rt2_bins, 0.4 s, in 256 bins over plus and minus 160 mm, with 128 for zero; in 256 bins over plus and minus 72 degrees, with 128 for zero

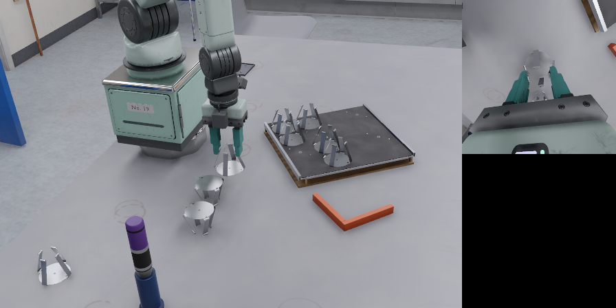R 250 -182 122, 0 0 -100, 100 8 0, 43. Camera 714 -1230 812, -34 78 -52, 93 36 -7

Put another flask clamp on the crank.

0 171 184 129 128 128 117 165
